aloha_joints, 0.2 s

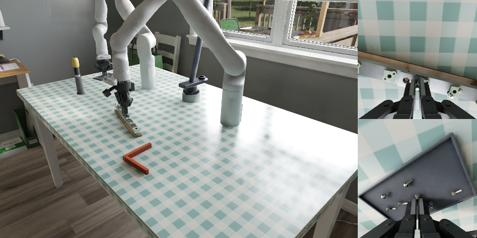R joints -63 36 8 125 19 10 121, 162 -725 790, -7 -21 -97, 94 -34 0, 2. L joints 56 42 19 96 -17 44 -31, 416 -15 822, 2 0 -100, 2 -100 0, 5. Camera 981 1032 1339, -59 -68 -44, -76 65 -1
[0.979, 0.736, 0.325, 1.680, -0.299, 0.764, -0.541, 0.06, -1.104, 0.628, 0.145, 2.175, 0.336, 0.179, 2.115, 0.02]

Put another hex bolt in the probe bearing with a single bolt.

[0.979, 0.738, 0.325, 1.681, -0.299, 0.761, -0.541, 0.24, -1.102, 0.633, 0.147, 2.176, 0.336, 0.174, 2.113, 0.00]
